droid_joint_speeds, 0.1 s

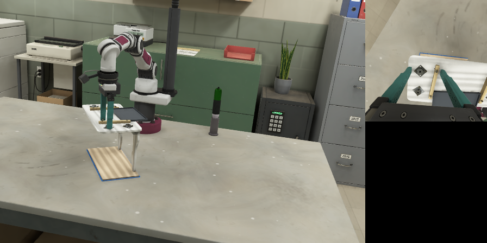R joints -1 54 39 -33 104 -157, 543 12 210, 0 -1 -100, -81 -58 0, 76. Camera 1778 473 669, -94 -15 -32, -19 98 9

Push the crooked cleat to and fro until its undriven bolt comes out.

[0.00, 0.09, -0.36, -0.18, 0.37, -0.05, 0.05]
